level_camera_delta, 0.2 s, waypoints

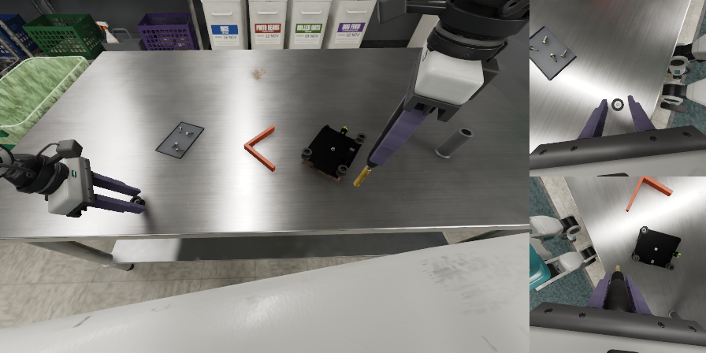R 211 264 238, 0 100 0, 48 0 88, 34. L -338 461 236, 34 92 20, 52 0 -85, 47. Camera 483, 0 83 56, 100 0 0

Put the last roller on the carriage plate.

R500499500500500500490 L500502500500500500503
